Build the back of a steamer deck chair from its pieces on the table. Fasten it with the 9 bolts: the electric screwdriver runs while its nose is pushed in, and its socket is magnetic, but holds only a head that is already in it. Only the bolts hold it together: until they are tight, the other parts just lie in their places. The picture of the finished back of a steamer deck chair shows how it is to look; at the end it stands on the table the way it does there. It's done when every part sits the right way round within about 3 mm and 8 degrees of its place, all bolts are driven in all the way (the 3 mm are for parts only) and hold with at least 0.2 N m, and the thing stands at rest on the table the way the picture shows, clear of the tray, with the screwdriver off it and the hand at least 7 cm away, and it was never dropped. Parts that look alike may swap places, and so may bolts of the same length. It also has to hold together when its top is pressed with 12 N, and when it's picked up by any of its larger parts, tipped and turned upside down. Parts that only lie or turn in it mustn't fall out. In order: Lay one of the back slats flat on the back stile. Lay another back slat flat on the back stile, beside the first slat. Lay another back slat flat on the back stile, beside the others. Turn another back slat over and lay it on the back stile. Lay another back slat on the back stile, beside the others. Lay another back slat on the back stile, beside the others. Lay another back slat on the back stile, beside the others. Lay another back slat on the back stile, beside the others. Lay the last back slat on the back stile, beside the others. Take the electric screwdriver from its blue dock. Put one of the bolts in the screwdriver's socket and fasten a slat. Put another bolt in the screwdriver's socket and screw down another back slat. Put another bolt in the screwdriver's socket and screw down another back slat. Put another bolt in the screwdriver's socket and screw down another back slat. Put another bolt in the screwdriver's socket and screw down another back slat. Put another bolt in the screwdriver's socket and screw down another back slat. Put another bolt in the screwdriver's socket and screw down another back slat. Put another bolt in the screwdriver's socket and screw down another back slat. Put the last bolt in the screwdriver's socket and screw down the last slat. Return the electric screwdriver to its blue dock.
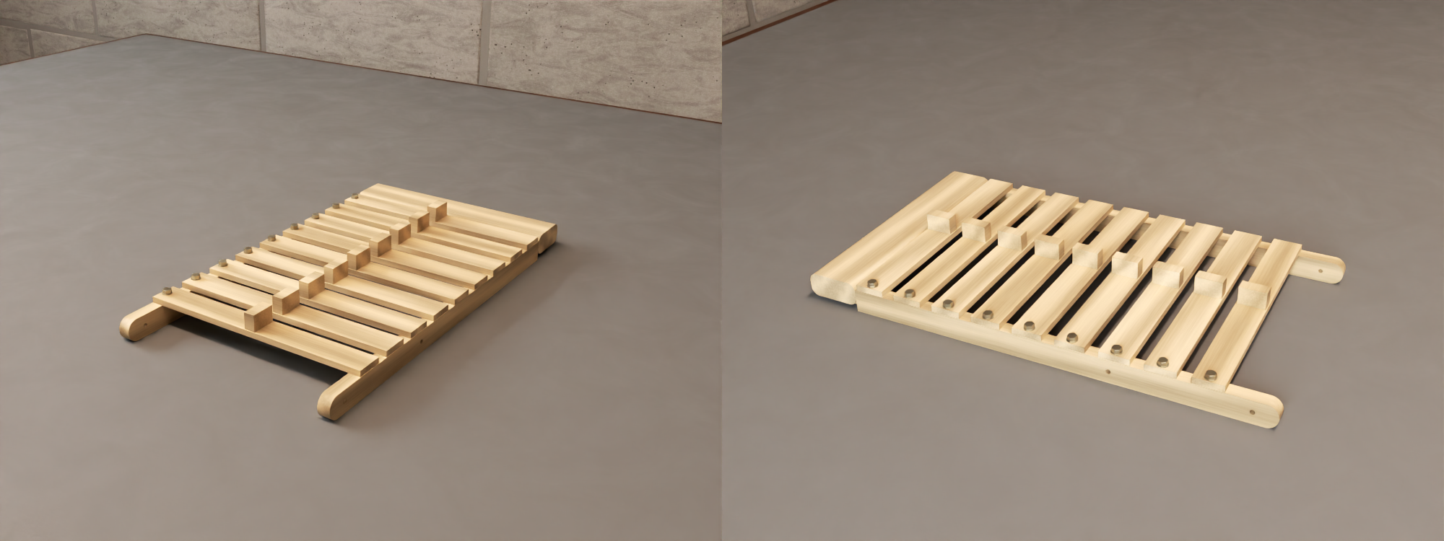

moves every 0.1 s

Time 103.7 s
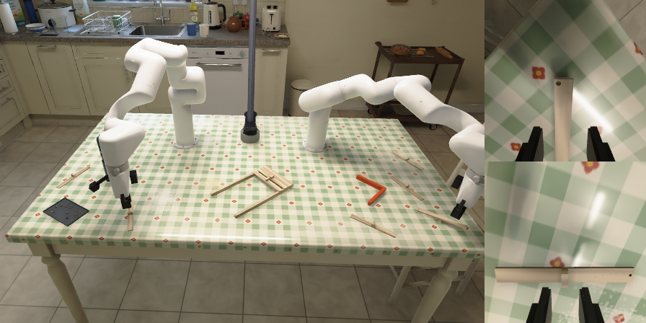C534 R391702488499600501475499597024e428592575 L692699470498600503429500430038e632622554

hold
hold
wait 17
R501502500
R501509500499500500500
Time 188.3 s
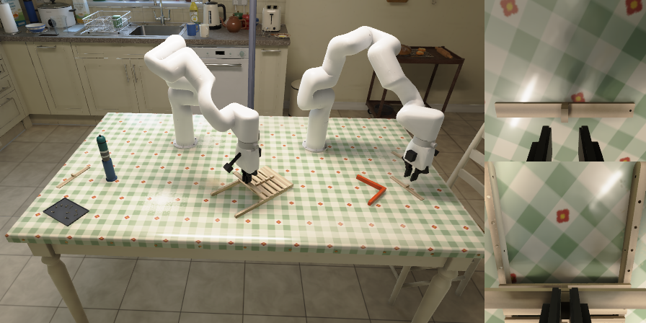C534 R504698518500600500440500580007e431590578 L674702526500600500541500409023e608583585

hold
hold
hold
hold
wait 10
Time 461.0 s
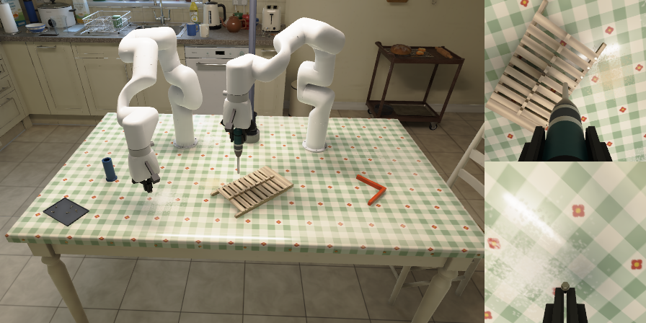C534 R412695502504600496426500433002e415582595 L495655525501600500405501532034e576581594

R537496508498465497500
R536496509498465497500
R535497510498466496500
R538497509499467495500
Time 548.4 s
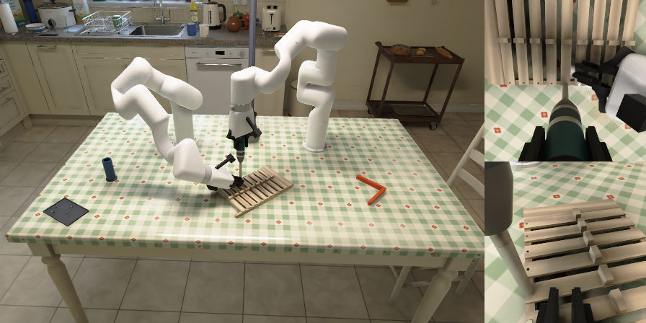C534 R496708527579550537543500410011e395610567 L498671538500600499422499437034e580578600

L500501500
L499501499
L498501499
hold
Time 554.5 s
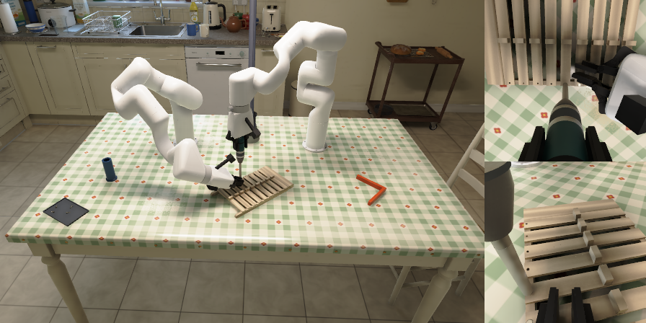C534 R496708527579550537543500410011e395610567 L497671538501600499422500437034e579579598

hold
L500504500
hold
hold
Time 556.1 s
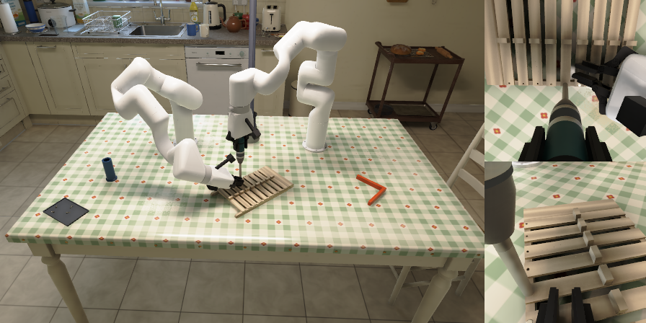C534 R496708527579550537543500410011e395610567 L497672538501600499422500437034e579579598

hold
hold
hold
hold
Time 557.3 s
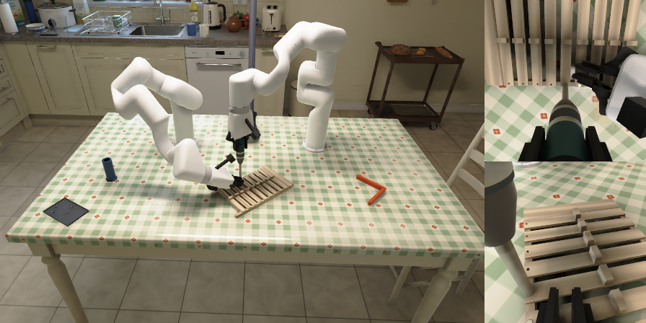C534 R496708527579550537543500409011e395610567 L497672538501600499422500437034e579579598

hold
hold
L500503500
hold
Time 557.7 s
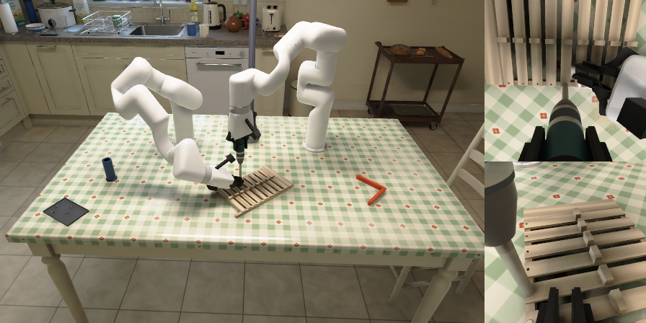C534 R496708527579550537543500409011e395610567 L497672538501600499422500437034e579579598

L500502500
L500499500
L500495500
L500494500
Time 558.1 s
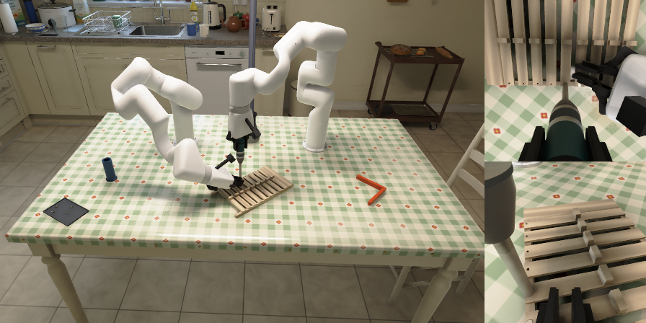C534 R496708527579550537543500409011e395610567 L498672538501600499422500437034e579579599

L500491500
L499488499
L499489499
L500491500
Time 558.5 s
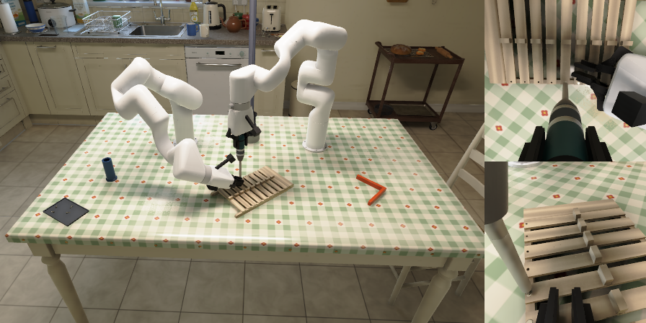C534 R496708527579550537543500409011e395610567 L498669538501600499422500437034e580579599

R499502500 L499488500
R499498500 L500486500
R499494500 L500489500
R498488499 L500491500
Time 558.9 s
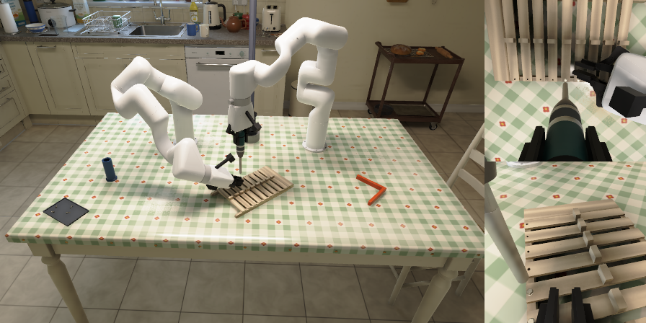C534 R496707527579550536542500409011e395610567 L498664538500600499422500437034e581578601

R498486499 L500495500
R497491498
hold
hold
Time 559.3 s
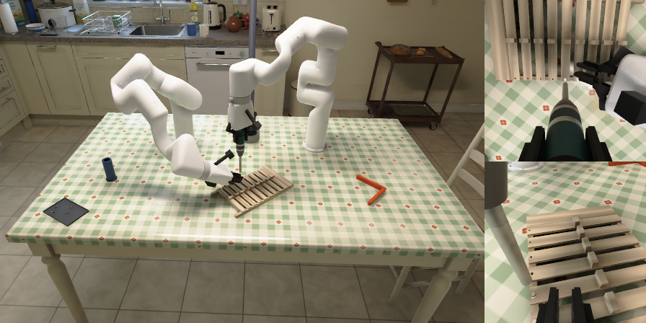C534 R495703527578550536542500409011e395607569 L498663538501600499422500437034e581578601

hold
Re490509499
hold
hold
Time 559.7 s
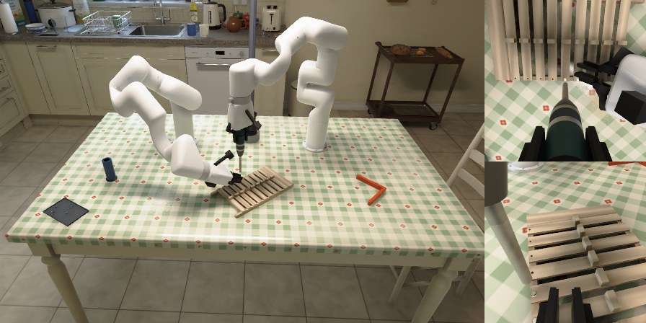C534 R495704527578550537542500409011e393609569 L498663538501600499422500437034e581578601

hold
hold
R500500500
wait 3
R499499499 L500498500
R494496498 L500496500
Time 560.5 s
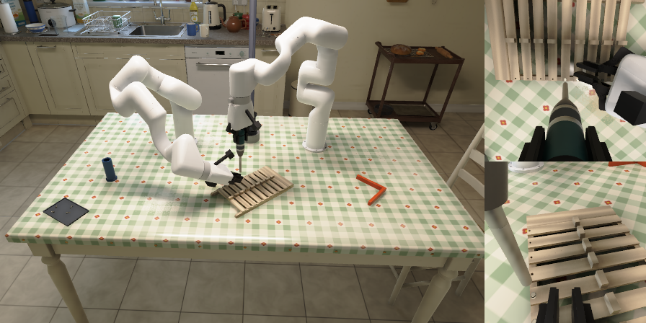C534 R495703527578550537542500409011e393609569 L498663538501600499422500437034e581578601

R487492494 L500493500
R477488491499501502500 L500489499
R468486488498502505500 L500486499
R459488487497504508500 L500482500
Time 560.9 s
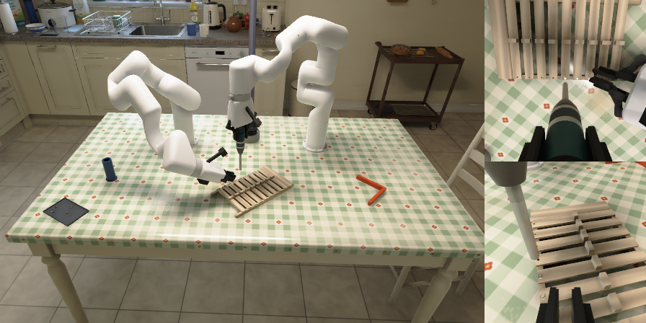C534 R486699523577554534541500409011e391604575 L498659537500600499422500437034e581578601

R455492488496505511500 L500482501
R452495488494507514500 L500482500500501500500
R452496489494508516500 L501484499500504500500
R450498488495508517500 L503487498500511500500
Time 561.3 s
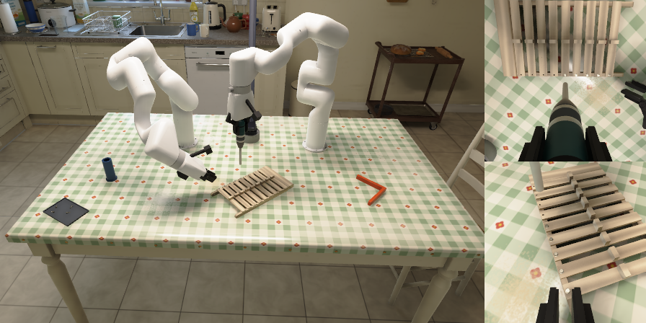C534 R466696519568570522531500405011e395593587 L498652538500600499420500439034e582578602

R451498488495508517500 L506491497500519500500
R451498489495508517500 L509495496500526500500
R451497490496508517500 L510498496500531500500
R448498492497508517500 L511500496501534500500
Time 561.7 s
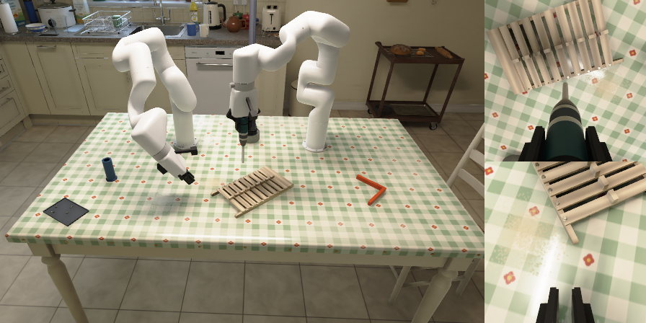C534 R445695514550586510519500402011e405584596 L501650536500600499404500471034e584577604

R448497494497508517500 L511500495501535500500
R449496497498508518500 L511500494500533500500
R450496498498509518500 L510504496500529499500
R449498498499510517500 L508508497500522499500
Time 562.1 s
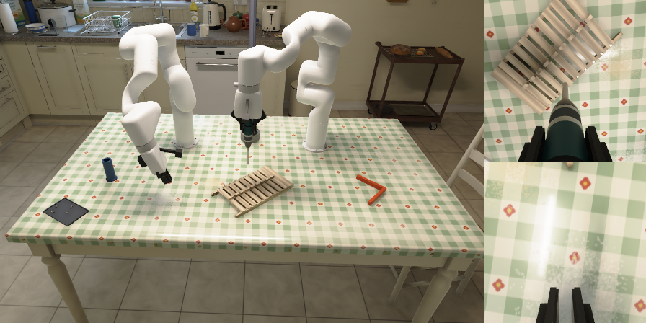C534 R423694513528596502507500400011e414580602 L505651534500600500402500519034e585577605

R449500498500512515500 L505510498500514500500
R450500495500514512500 L502510499500507500500
R450501493500516509500 L501507500
R451503493501518507500 L500503500
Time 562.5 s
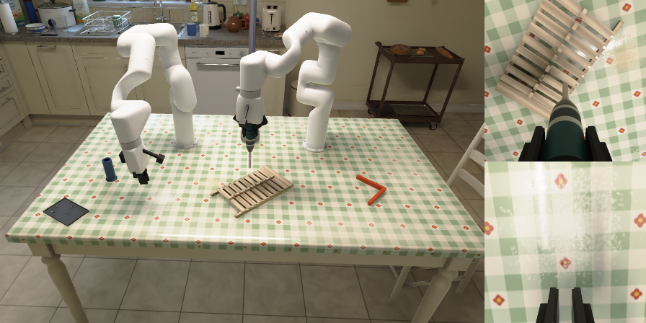C534 R401694512511599499486500401011e413580602 L507655533501600500405501532034e585577605

R453504492501519506500
R453505493501519505500
R452505493502519505500
R451505493502519505500
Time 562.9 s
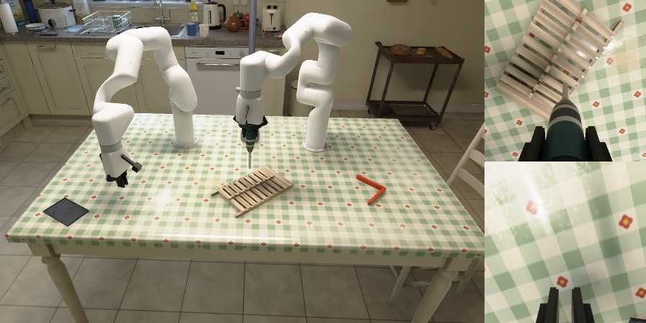C534 R380696509503600499459501409011e405584598 L507655533501600500405501532034e585577605

R450504494502519505500
R450504494502519505500
R449504493503520504500e478516486
R450505494504520504500
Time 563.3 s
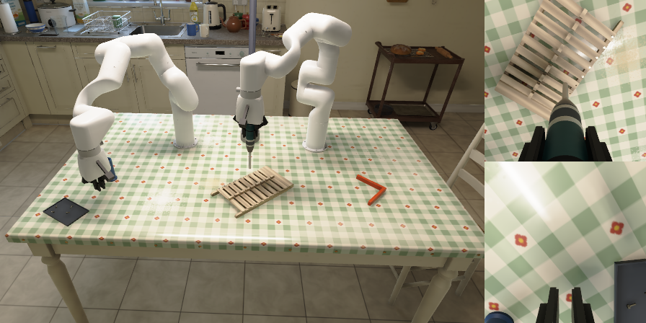C534 R359698507497600503435500424011e396589593 L507655533501600500405501532034e585577605

R450504495504520504500
R453503493503519504500
R452503493504519504504
R452504494505519503500
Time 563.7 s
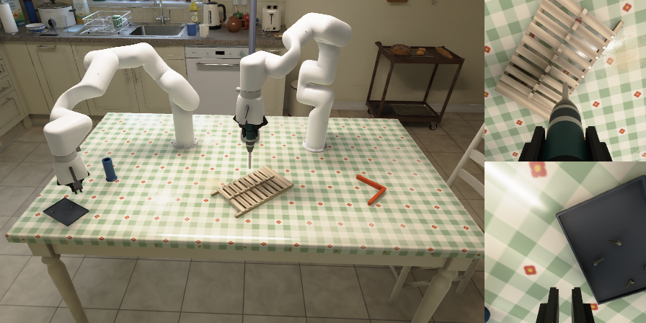C534 R337699505494599511415500447011e388598585 L507655533501600500405501532034e585577605

R454505494505518503500
R459508494506516503500
R468512493507513503500
R479516495508508504500
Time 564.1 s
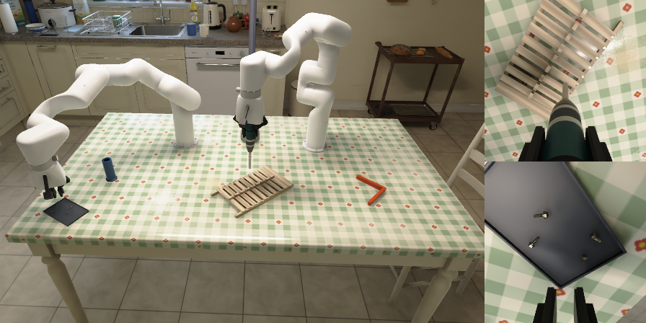C534 R320703503494598521405501469015e382614575 L507655533501600500405501532034e585577605

R488516497508504504500
R496512497507502503503
R499507499505501502503
R500503499502500501503
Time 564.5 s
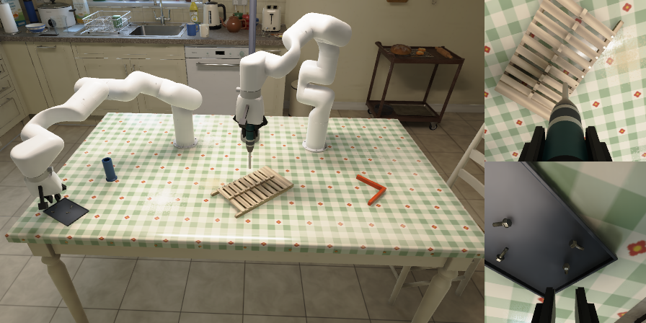C534 R317708502492595531404500473018e382625568 L507655533501600500405501532034e585577605

R500501499500499501495
R500501500
R501500500500500500500
hold
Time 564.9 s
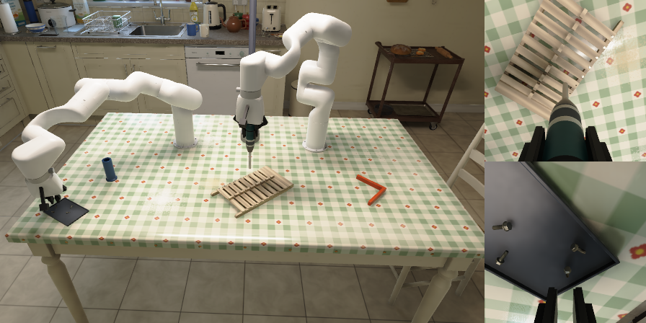C534 R317708502491595531404500473013e382625567 L507655533501600500405501532034e585577605

hold
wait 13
R500500500500500500497
R500502500
R499504500
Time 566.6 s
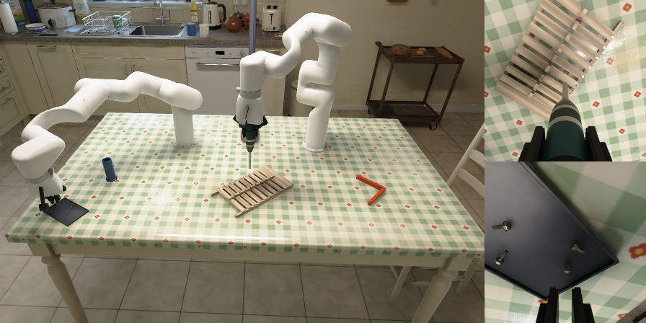C534 R317709502491595531404500473010e382625567 L507655533501600500405501532034e585577605

R499506500
R499506500
R499505499
R500505499
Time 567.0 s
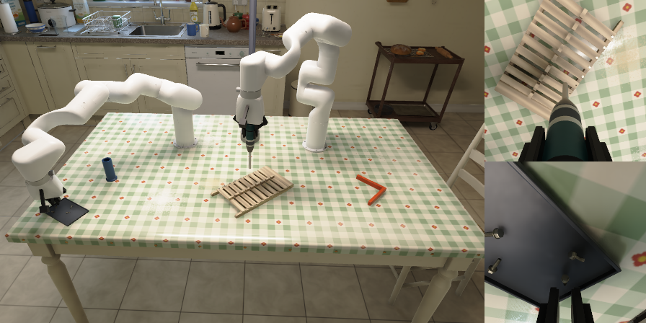C534 R316711502491595531404500473010e381627567 L507655533501600500405501532034e585577605

R500504500
R500504500
hold
R500502500
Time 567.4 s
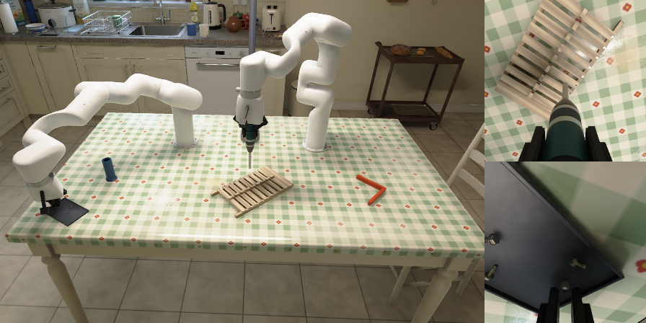C534 R316713502491595531404500473010e381628567 L507655533501600500405501532034e585577605

R500501500
R500502500
R500502500
hold
R501502500
R500500500
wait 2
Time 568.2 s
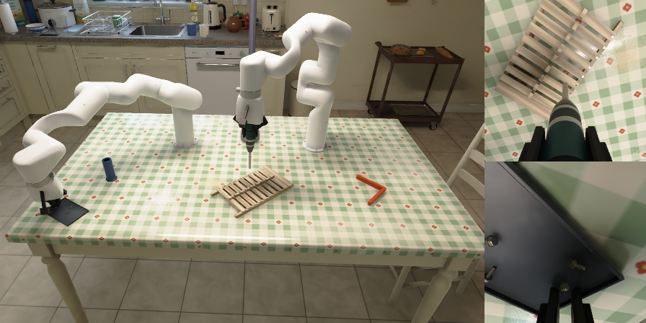C534 R316713502491595531404500473010e381628567 L507655533501600500405501532034e585577605

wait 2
R500500500500500500495
R500500500500500500495
R500500500500500500495
hold
R500500500500500500495
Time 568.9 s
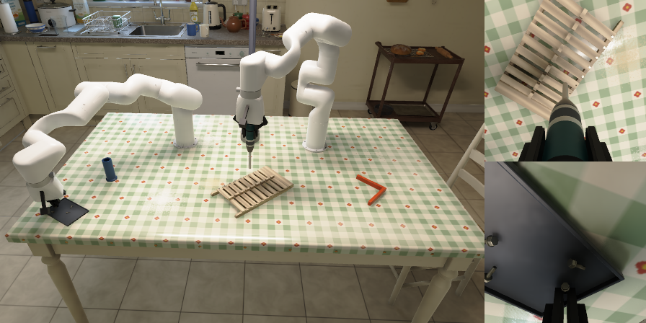C534 R316713502491595531404500473002e381628567 L507655533501600500405501532034e585577605

hold
hold
hold
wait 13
R500499500
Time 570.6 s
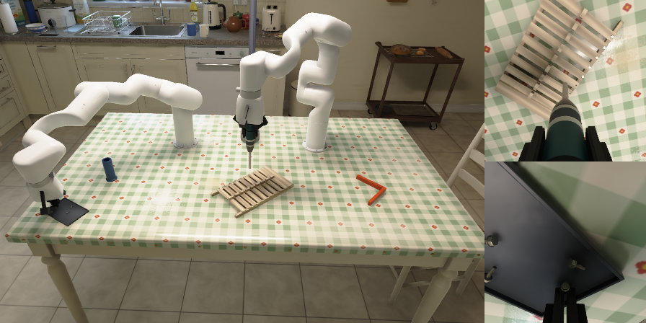C534 R316713502491595531404500473002e381628567 L507655533501600500405501532034e585577605

R500496500498500500500
R501491500496500499500
R502484500494499498500
R507480500492497497500
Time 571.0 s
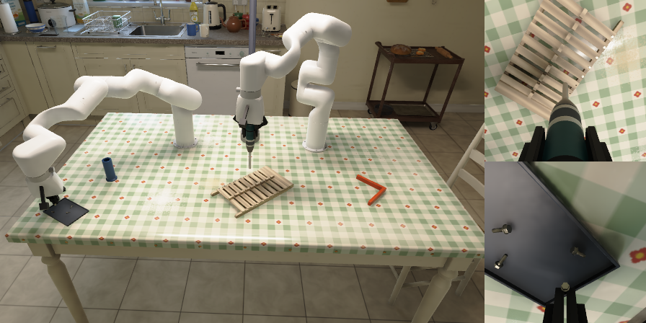C534 R317708502492596525404500472002e381623570 L507655533501600500405501532034e585577605

R517480502491493497500
R528483503492490497500
R539489505494486497500
R545492506495483497500
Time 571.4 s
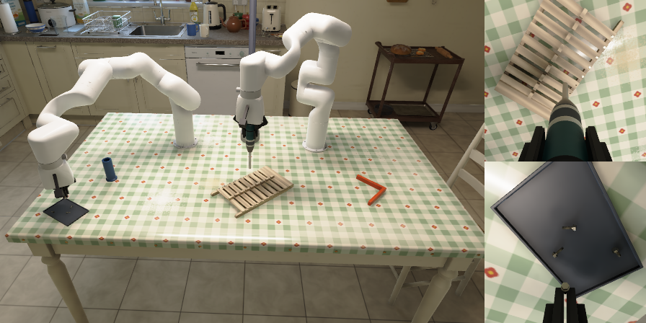C534 R330702503493599513410499456002e385606579 L507655533501600500405501532034e585577604

R547495507496481497500
R548495508496481497500
R549496508496482497500
R548496508497482496500
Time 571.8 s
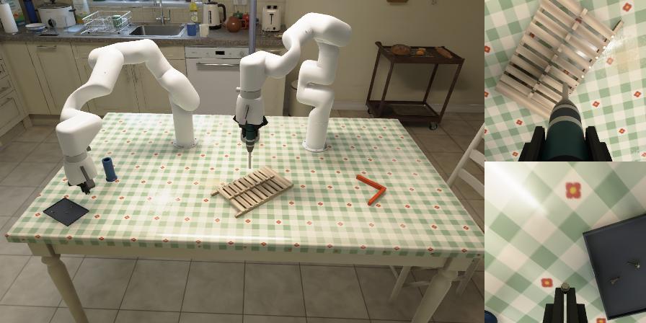C534 R351700506494600505426499433002e393593588 L507655533501600500405501532034e585577604

R550496509497481495500
R549495509497481496500
R550495509497482496500
R551496507498482495500
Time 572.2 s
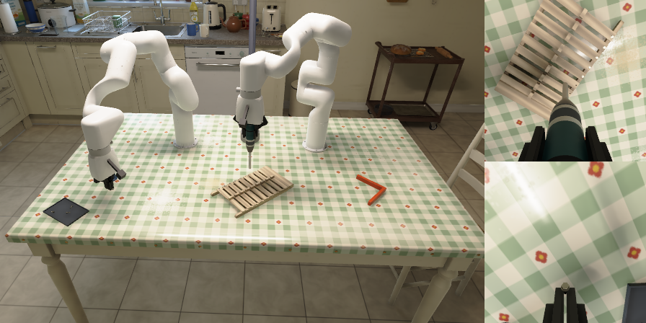C534 R372698509499600500447499415002e402586595 L507655533501600500405501532034e585577604

R549495507498481495500
R551495507498481495500
R550494507498481495500
R550495508499481495500
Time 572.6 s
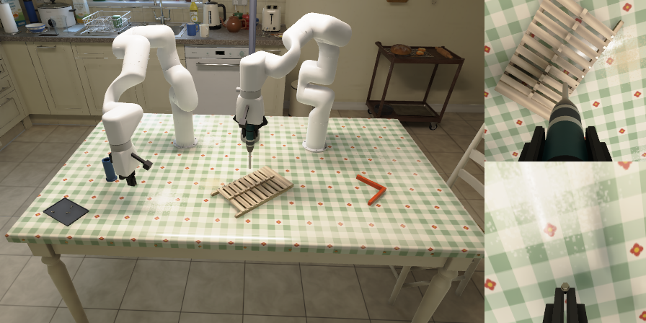C534 R394696511506600498474499404002e411581600 L507655533501600500405501532034e585577604

R550495506499482494500
R550496505500482493500
R550497504500484492500e507498503
R551497502500486490500
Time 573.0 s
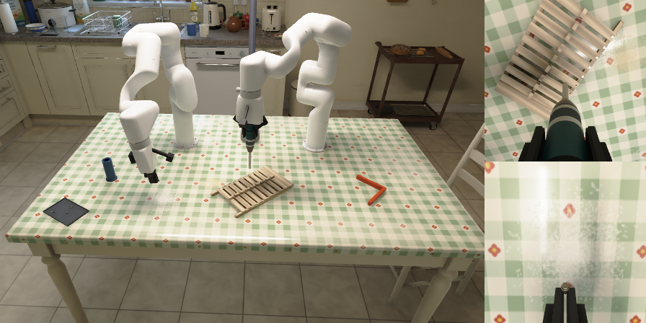C534 R416694513516599499498500400002e418579603 L507655533501600500405501532034e585577605

R550499503501488487500
R548501502501491484500
R551503503502492483500
R550503505502492483500
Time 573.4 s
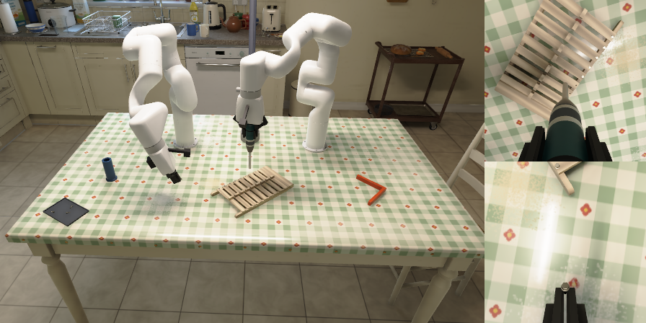C534 R437695514538593505513500401002e415580601 L507655533501600500405501532034e585577605

R549503508503492483500
R548503509503493484500
R548502511504493484500
R548502513504492484500e475515482
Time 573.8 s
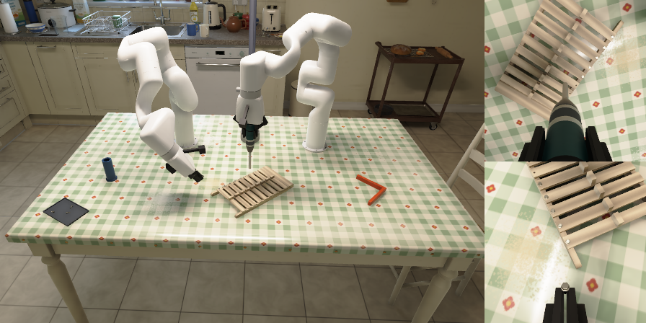C534 R458696518557581514524500403002e408584595 L507655533501600500405501532034e585577605

R546502513504492484500
R548502514505492484500
R547502514506493484500
R547503516507493484500
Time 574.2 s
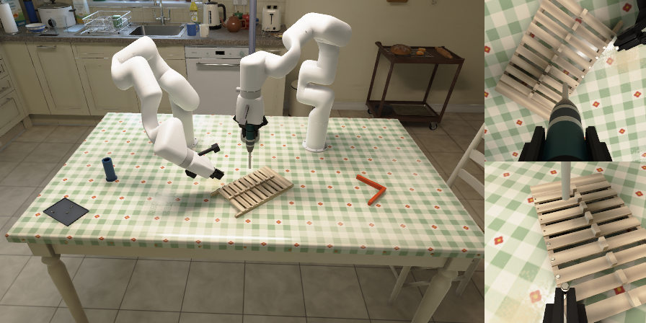C534 R479697523572564528535501406002e398593585 L507655533501600500405501532034e585577605

R542504514505494486500
R539506512504494489500
R533508510503496493500
R526509510502498496500
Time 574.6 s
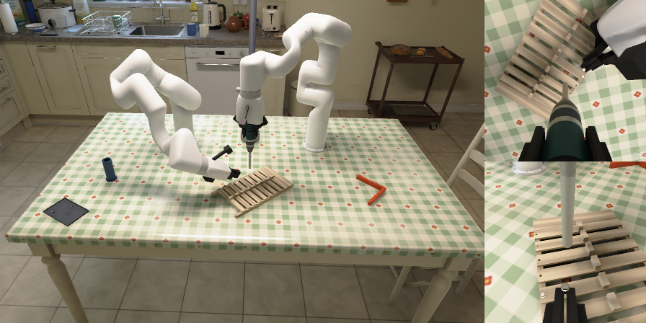C534 R494699528578551537543500410002e394604573 L507655533501600500405501532034e585577605

R520510509
R516510508
R511507506
R507505504
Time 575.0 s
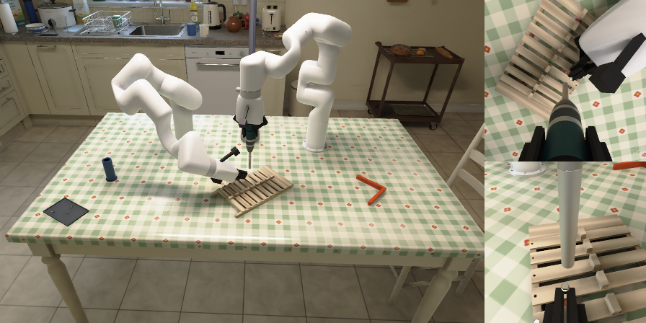C534 R501703531578550537543500410002e396607569 L507655533501600500405501532034e585577605

hold
R501501501
hold
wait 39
L499500500
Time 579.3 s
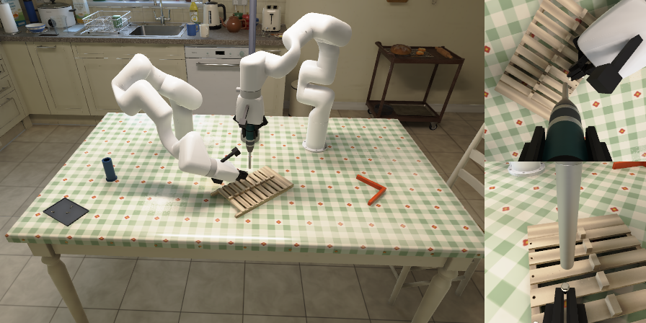C534 R501703531578550537543500409002e396607569 L507655533501600500405501532034e585577605

L496502498
L494505498500500501500
L495505499
L497504499
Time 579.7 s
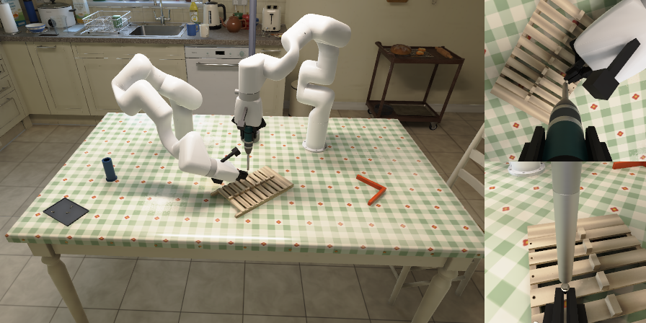C534 R501703531578550537543500410002e396607569 L505657533500600500405500532034e584577603

R500499500 L499503499
L500503500
L500503500
L500503500
